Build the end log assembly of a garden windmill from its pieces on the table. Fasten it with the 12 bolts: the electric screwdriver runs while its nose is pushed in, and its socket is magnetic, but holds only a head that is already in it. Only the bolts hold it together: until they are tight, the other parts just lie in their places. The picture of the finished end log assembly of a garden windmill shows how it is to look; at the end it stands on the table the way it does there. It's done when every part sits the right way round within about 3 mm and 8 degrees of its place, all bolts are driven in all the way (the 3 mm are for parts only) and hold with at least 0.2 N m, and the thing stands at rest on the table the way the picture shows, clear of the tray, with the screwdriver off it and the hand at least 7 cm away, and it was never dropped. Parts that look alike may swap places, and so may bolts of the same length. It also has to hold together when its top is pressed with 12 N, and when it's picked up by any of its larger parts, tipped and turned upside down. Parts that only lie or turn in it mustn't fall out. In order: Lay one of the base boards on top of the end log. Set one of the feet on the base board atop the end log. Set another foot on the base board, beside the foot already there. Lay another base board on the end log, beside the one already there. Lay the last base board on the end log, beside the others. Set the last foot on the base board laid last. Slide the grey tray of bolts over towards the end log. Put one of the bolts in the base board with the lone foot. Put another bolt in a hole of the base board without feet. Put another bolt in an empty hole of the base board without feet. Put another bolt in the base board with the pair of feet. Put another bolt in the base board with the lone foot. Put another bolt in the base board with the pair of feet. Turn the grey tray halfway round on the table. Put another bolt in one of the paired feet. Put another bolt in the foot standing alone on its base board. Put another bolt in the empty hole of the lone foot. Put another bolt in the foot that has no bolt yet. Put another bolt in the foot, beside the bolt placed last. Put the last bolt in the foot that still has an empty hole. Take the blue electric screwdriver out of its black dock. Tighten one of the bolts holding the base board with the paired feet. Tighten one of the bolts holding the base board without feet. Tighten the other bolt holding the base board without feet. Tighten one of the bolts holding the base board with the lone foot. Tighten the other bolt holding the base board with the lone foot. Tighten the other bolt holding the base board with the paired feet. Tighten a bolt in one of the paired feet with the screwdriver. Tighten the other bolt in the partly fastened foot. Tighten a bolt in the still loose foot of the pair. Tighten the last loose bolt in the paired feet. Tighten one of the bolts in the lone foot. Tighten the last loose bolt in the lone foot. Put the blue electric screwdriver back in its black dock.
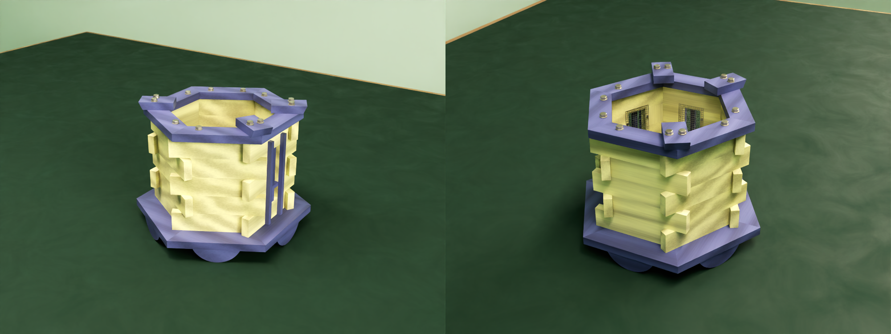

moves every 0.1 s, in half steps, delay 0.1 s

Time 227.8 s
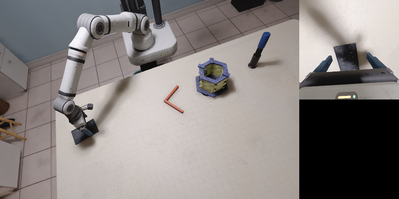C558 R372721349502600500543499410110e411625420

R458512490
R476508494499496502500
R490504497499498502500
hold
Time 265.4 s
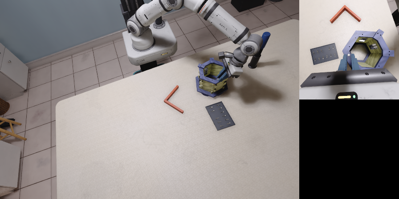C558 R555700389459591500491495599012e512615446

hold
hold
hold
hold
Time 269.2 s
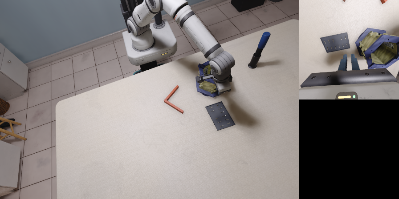C558 R551702365521597511481493598012e491611431

R492576437509496439500
R490574436509496439500
R489572438511496440500
R488564449510496446500
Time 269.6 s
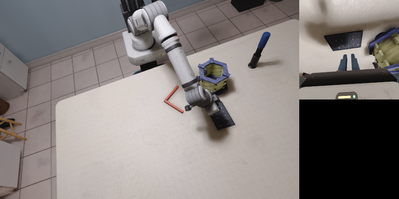C558 R549718352559578519475496597012e483627414

R488552458508496454500
R493536470504496466500
R497524480502498479500
R498510490501500489500
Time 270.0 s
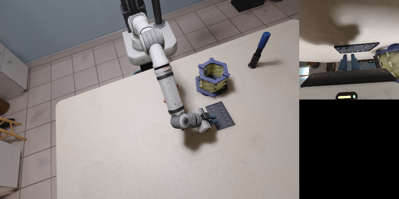C558 R547728343579557524471499596012e479644404

hold
R499500502
hold
hold
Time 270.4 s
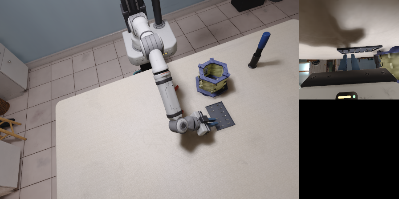C558 R547729342580554524471500596012e479645404

R500500500
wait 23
R502500501
R505502503500498500500
R512504504
R518510505500496500500
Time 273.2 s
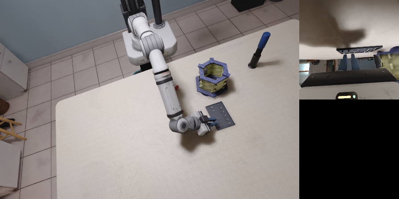C558 R548730343580554525470500595012e479646404

R520512506500494500500
R520514506
R513510505500498500500
R507508504
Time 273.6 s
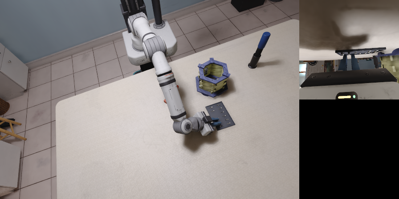C558 R552732344579555528467499595012e482649403

R502506501
R500504500
hold
R500500500500500500488
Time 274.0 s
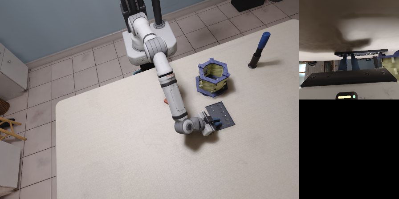C558 R553733344579555528467499594012e482650403

hold
hold
hold
hold
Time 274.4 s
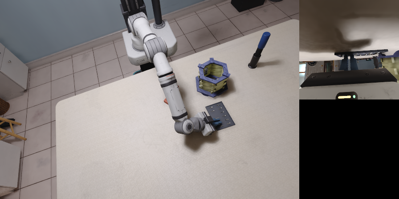C558 R553733344579555528467499594006e482650403

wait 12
R500496500
R501488503499500502500
R501476512497502510500
R501464521497502519500
R500448531495504531500
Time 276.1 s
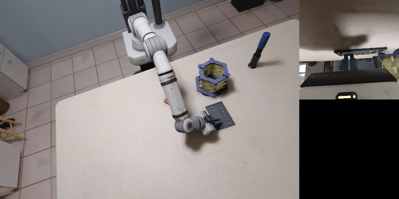C558 R553730345577558526468499595006e483642406

R498438539492506541500
R494430551490506551500
R493426557489506557500
R494424560489506560500
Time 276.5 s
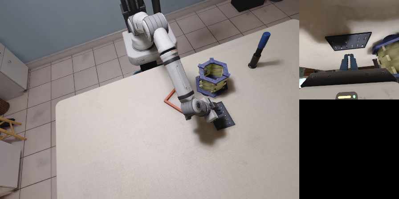C558 R552717355555581519474495596006e487620421

R493424562489508562500
R493426562489508562500
R493428562489508562500
R492440563489508562500
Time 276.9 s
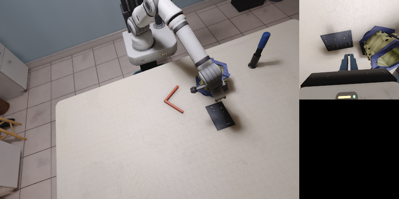C558 R550700368516598509482494598006e493607437

R492458568489508562500
R492482568489508557500
R495502563490506549500
R494516551493506539500
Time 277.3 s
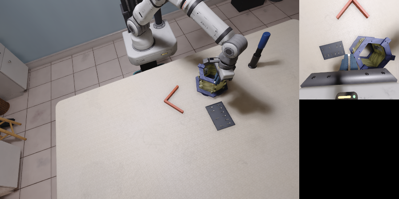C558 R548692382475597501490497599006e502606446

R496524538494504529500
R499520524498502517500
R501514512
hold
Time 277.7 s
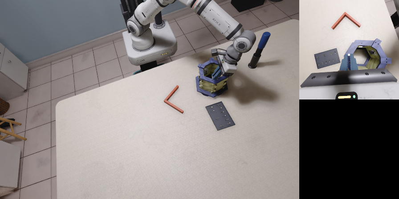C558 R548696389458591499493498600006e507609448

hold
hold
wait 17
R499502502
R500504500502500501500
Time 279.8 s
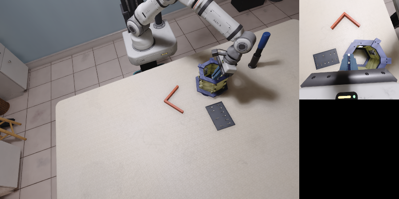C558 R548697389458591499493498600006e507609448

R500506500
R500506500
R500504500
R500502500
